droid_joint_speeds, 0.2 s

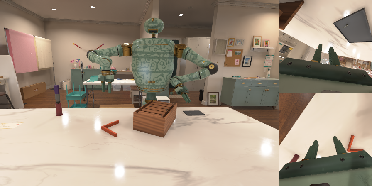R joints 65 70 -78 118 103 -97 -82, 379 -331 187, 0 0 -100, 34 94 0, 48. L joints 59 50 -125 136 49 -143 31, 290 293 117, 63 42 -65, -68 70 -21, 22. Torso joints 390. Base. Camera 1384 17 417, -97 -10 -23, -10 99 2

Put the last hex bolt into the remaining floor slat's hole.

[-0.02, -0.01, 0.00, -0.02, -0.02, 0.02, -0.02, 0.57, -0.62, -0.08, 0.01, -0.65, -0.68, 0.33, -0.69, 0.80, 0.007, 0.000, 0.000, 0.00]
